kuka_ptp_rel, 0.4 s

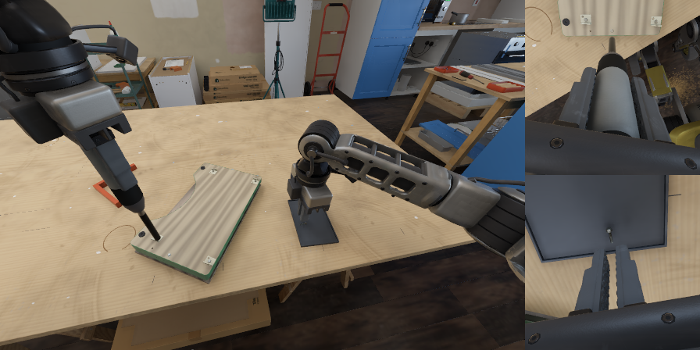R joints 66 24 -72 96 -111 99 140, 438 -74 53, 0 0 -100, -96 -28 0, 9. L joints 106 60 -74 125 -66 108 41, 317 219 274, 1 -1 -100, -50 -87 0, 32. Torso joints 339. Base. Head 4 42. Camera 124 6 459, 74 5 -67, 7 -100 0

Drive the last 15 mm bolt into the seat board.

R: PTP_REL {A1 -2.12, A2 -0.29, A3 -1.20, A4 -1.73, A5 -2.28, A6 -2.50, A7 0.94}
R: GRIP(9.3)
L: GRIP(0.0)
